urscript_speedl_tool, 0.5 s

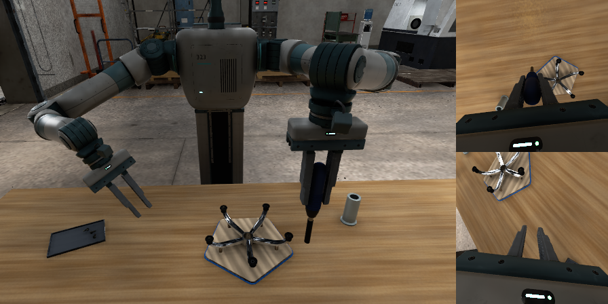R -252 491 603, 51 86 -8, -66 32 -68, 28. L 173 339 446, 0 100 0, -100 0 -2, 31. Camera 586, -1 46 89, 100 1 0

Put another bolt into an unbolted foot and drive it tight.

speedl(in_tool([-0.081, 0.164, -0.038, -0.50, -0.40, 0.55]), a=5) # right
rq_move(200) # right
speedl(in_tool([0.000, 0.000, 0.000, 0.00, 0.00, 0.00]), a=5) # left
rq_move(225) # left
